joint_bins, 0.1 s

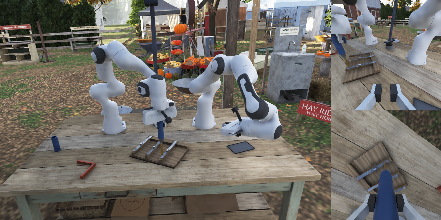R joints 19 15 23 113 -8 52 16, 520 30 244, 1 0 -100, 50 -87 0, 32. L joints -24 41 9 86 27 126 28, 540 394 240, -75 -63 -19, -64 77 0, 14. Camera 1645 69 798, -93 -1 -38, 1 100 -5

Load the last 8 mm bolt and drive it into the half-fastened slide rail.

128 128 128 128 128 127 128 0 128 128 128 128 128 128 128 43
